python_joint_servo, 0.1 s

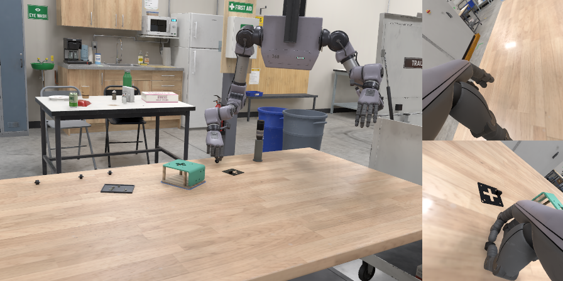R joints -15 7 106 23 -56 -27, 382 -264 12, 0 -1 -100, 91 41 0, 0, tips 16 35 108, 21 54 110, 5 44 69, -12 41 61, -27 38 56. L joints 1 34 131 33 -88 13, 447 341 271, 0 0 -100, -98 17 0, 96, tips 15 12 123, 26 -105 124, 5 -106 125, -16 -106 122, -40 -102 103. Torso joints 527. Base. Camera 2252 156 560, -95 -23 -23, -25 97 6
right.servo_j([-0.261, 0.122, 1.842, 0.394, -0.986, -0.472])
right.gripper.move(0.000)
right.move_thumb(0.016, 0.035, 0.108)
right.move_index(0.021, 0.054, 0.110)
right.move_middle(0.005, 0.044, 0.069)
right.move_ring(-0.012, 0.041, 0.061)
right.move_little(-0.027, 0.038, 0.056)
left.servo_j([0.013, 0.597, 2.287, 0.568, -1.532, 0.235])
left.gripper.move(0.096)
left.move_thumb(0.015, 0.012, 0.123)
left.move_index(0.026, -0.105, 0.124)
left.move_middle(0.005, -0.106, 0.125)
left.move_ring(-0.016, -0.106, 0.122)
left.move_little(-0.040, -0.102, 0.103)
torso.move(0.527)
base.move(0.000, 0.000, 0.000)

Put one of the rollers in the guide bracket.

right.servo_j([-0.262, 0.122, 1.844, 0.393, -0.987, -0.470])
right.move_thumb(0.016, 0.038, 0.107)
right.move_index(0.022, 0.051, 0.108)
right.move_ring(-0.011, 0.041, 0.062)
right.move_little(-0.027, 0.038, 0.055)
